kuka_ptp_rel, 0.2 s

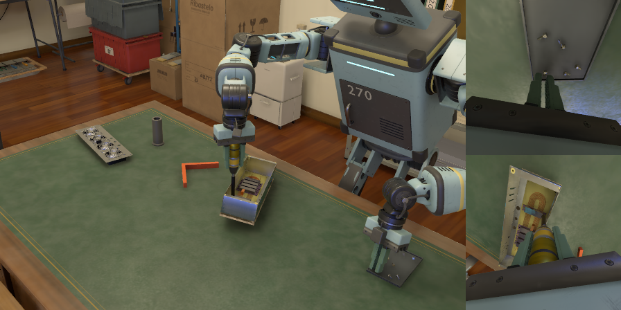R joints 120 19 -103 64 -80 81 -19, 621 -137 178, 0 2 -100, 89 -45 0, 32. L joints 76 53 -67 99 54 -73 35, 538 320 21, 27 2 -96, 16 99 7, 8. Torso joints 425. Base. Camera 1550 775 918, -62 -62 -48, -71 70 2

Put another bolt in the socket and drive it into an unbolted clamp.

R: PTP_REL {A1 1.78, A2 0.11, A3 0.92, A4 -0.08, A5 0.85, A6 2.11, A7 -0.16}
R: GRIP(0.4)
L: PTP_REL {A1 -0.12, A2 -0.13, A3 -0.12, A4 -0.30, A5 -0.03, A6 0.33, A7 -0.60}
L: GRIP(11.1)
